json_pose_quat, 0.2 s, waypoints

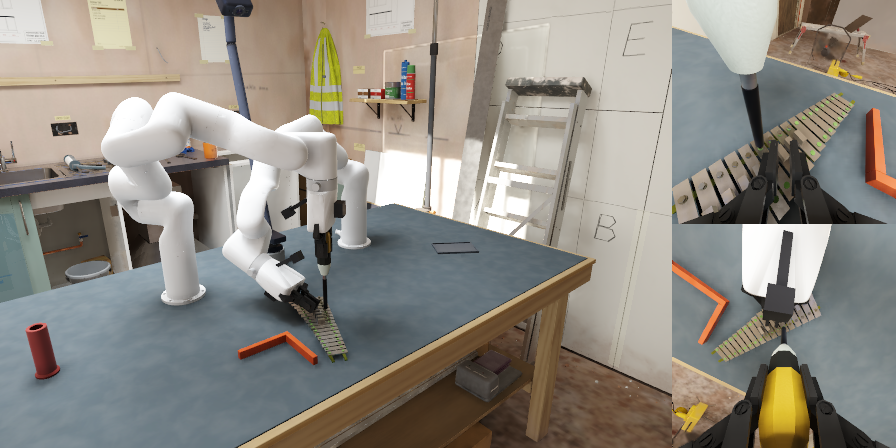R 427 -78 201, 0 0 -100, -59 80 0, 33. L 407 -120 48, 83 36 -44, 44 -90 9, 12. Camera 1304 -710 613, -75 58 -31, 61 79 -2
{"right": {"position": [0.427, -0.078, 0.201], "rotation": [0.002, 0.313, -0.950, 0.002], "gripper": 0.033}, "left": {"position": [0.407, -0.120, 0.048], "rotation": [0.082, -0.820, -0.213, -0.525], "gripper": 0.012}}

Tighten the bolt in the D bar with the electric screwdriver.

{"right": {"position": [0.427, -0.078, 0.199], "rotation": [0.003, 0.307, -0.952, 0.002], "gripper": 0.023}, "left": {"position": [0.406, -0.119, 0.044], "rotation": [0.082, -0.821, -0.212, -0.523]}}
